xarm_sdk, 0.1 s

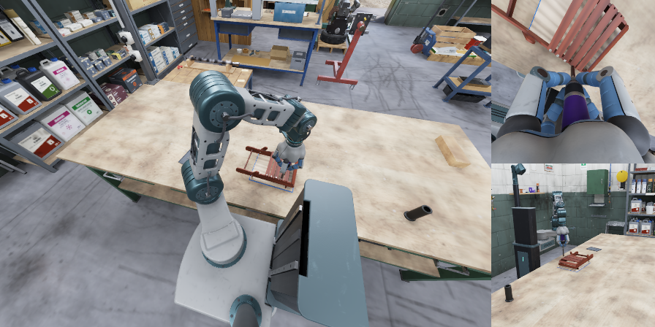R -105 -358 185, -1 -3 -100, -98 22 1, 20, tips 0 -20 155, 20 0 156, 0 19 156, -20 0 154. Base. Head -75 54. Camera -41 92 778, 15 -57 -81, -97 -26 0
arm.set_servo_cartesian([-105.3, -357.8, 184.9, 179.7, -1.6, -102.6])
arm.set_gripper_position(106)
arm.move_thumb(0.0, -19.5, 155.4)
arm.move_index(20.1, 0.0, 155.6)
arm.move_middle(0.0, 19.5, 155.7)
arm.move_ring(-19.9, 0.0, 154.5)
base.move(0.0, 0.0, 0.0)
head.move(-75.0, 54.0)

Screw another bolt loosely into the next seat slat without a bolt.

arm.set_servo_cartesian([-105.1, -357.8, 182.9, 179.7, -1.6, -102.6])
arm.set_gripper_position(28)
arm.move_thumb(1.0, 0.3, 144.3)
arm.move_index(-20.7, 3.5, 123.2)
arm.move_middle(4.0, -19.5, 126.7)
arm.move_ring(16.0, 4.0, 127.5)
base.move(0.1, 0.0, 0.0)
